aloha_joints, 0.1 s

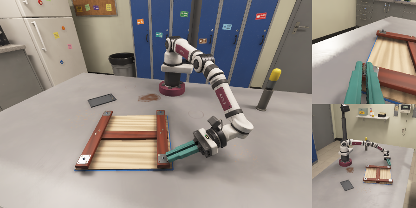R joints -35 90 37 -106 101 -85, 567 108 54, 49 -83 -27, -86 -51 0, 6. Camera 867 158 434, -81 -26 -52, -29 96 -2
[-0.605, 1.565, 0.639, -1.856, 1.764, -1.485, 0.08]

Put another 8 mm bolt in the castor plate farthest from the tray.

[-0.603, 1.574, 0.627, -1.857, 1.762, -1.487, 0.00]
